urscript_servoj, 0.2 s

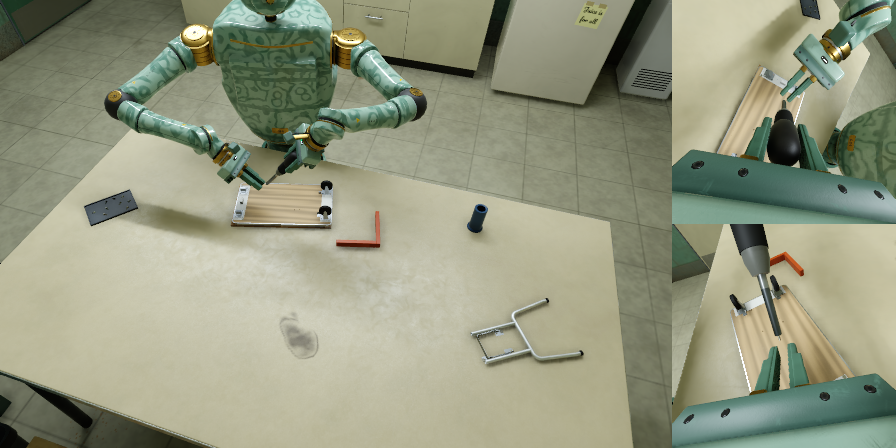R joints 84 46 -90 119 -117 40 -11, 472 -25 858, 20 74 -64, 96 -27 -1, 12. L joints 94 40 -73 99 140 -92 10, 499 80 973, -16 -59 -79, -94 -16 31, 34. Torso joints 231. Base. Camera 1477 246 1854, -65 -2 -76, -4 100 1
servoj([1.4651, 0.8018, -1.5792, 2.0755, -2.0489, 0.6932, -0.1972]) # right
rq_move(227) # right
servoj([1.6448, 0.7037, -1.2695, 1.7269, 2.4481, -1.6044, 0.1662]) # left
rq_move(176) # left
set_torso([0.231])
set_base([0.000, 0.000, 0.0000])

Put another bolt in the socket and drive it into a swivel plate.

servoj([1.4722, 0.8459, -1.5678, 2.1010, -2.0199, 0.7131, -0.1841]) # right
rq_move(220) # right
servoj([1.7087, 0.6547, -1.3192, 1.7623, 2.4052, -1.6089, 0.2974]) # left
rq_move(199) # left
